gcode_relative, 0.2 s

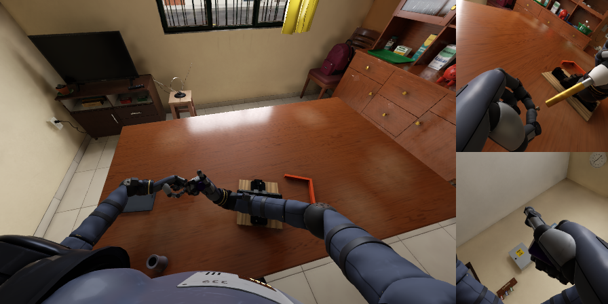R 304 176 252, -70 55 45, 70 45 55, 0, tips 64 97 78, 21 37 80, 5 35 75, -11 33 70, -28 40 72. L 380 240 77, -29 -87 -41, -94 33 -4, 0, tips 18 -40 106, 19 -53 107, 7 -45 62, -10 -43 56, -22 -42 51. Base. Head 9 50. Camera 126 13 697, 63 10 -77, 16 -99 0

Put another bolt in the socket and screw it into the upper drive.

T2 G91 G1 X1.0 Y-0.2 Z-0.1 A-1.4 B-3.3 C4.2 S0.0
